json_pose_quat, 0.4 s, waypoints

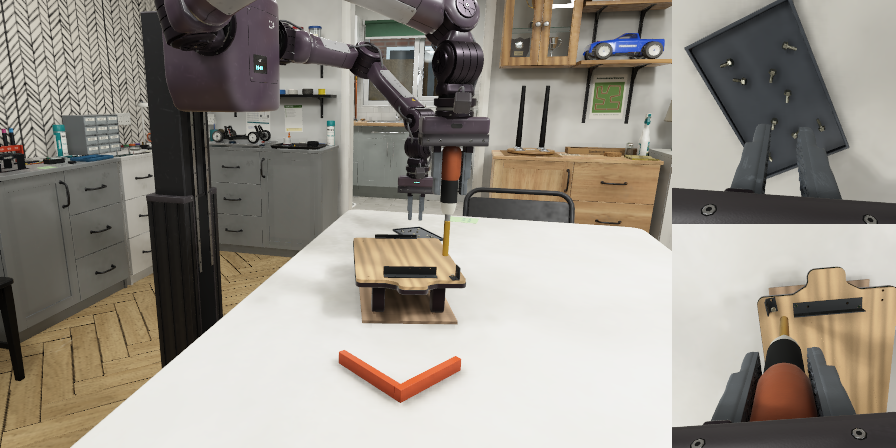R 594 -251 249, 0 -1 -100, -96 -26 0, 35. L 471 329 58, 0 0 -100, -99 -11 0, 20. Base. Camera 633 -1108 395, -27 93 -25, 96 28 1
{"right": {"position": [0.594, -0.251, 0.249], "rotation": [0.003, 0.795, -0.607, 0.004], "gripper": 0.035}, "left": {"position": [0.471, 0.329, 0.058], "rotation": [0.002, 0.746, -0.666, 0.000], "gripper": 0.020}, "base": [0.000, 0.000, 0.000]}

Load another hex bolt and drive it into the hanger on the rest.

{"right": {"position": [0.594, -0.251, 0.250], "rotation": [0.003, 0.795, -0.606, 0.005], "gripper": 0.000}, "left": {"position": [0.479, 0.352, 0.056], "rotation": [0.001, 0.697, -0.717, 0.001]}}
